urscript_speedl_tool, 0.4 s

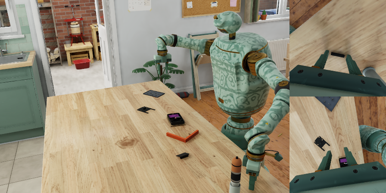R 91 555 1847, 0 100 1, 98 0 21, 40. L 402 787 962, 0 100 -1, -47 -1 -88, 56. Base. Camera 1566, -2 37 93, 100 6 0

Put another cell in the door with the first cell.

speedl(in_tool([0.000, 0.000, 0.000, 0.00, 0.00, 0.00]), a=5) # right
rq_move(162) # right
speedl(in_tool([0.001, 0.000, 0.000, 0.00, 0.00, -0.01]), a=5) # left
rq_move(181) # left
set_base([0.000, 0.000, 0.000])
